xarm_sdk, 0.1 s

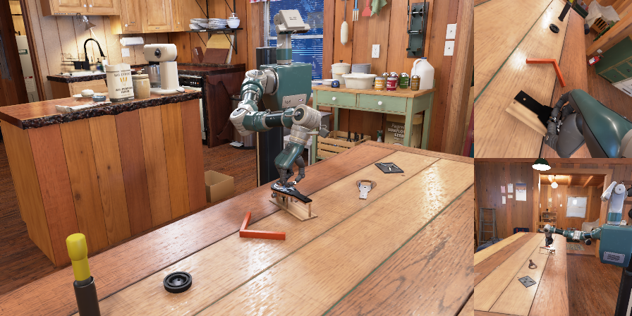R 656 -352 84, -1 21 -98, 5 -98 -21, 4, tips 18 33 107, 19 59 109, 7 45 63, -11 43 56, -22 42 51. Base. Camera 1642 -1014 558, -86 40 -30, 44 90 -4
arm.set_servo_cartesian([656.5, -352.2, 84.3, -167.8, -0.3, 3.0])
arm.set_gripper_position(34)
arm.move_thumb(17.6, 32.9, 106.6)
arm.move_index(19.3, 58.7, 108.6)
arm.move_middle(6.8, 44.6, 63.0)
arm.move_ring(-10.5, 43.2, 55.6)
arm.move_little(-21.9, 41.8, 50.7)
base.move(0.0, 0.0, 0.0)

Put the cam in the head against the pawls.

arm.set_servo_cartesian([655.9, -352.5, 83.9, -167.8, -0.2, 3.0])
arm.set_gripper_position(0)
arm.move_thumb(18.3, 38.5, 104.0)
arm.move_index(19.2, 51.4, 104.6)
arm.move_middle(6.8, 44.7, 62.9)
arm.move_ring(-10.8, 43.5, 55.5)
arm.move_little(-21.4, 41.8, 50.6)
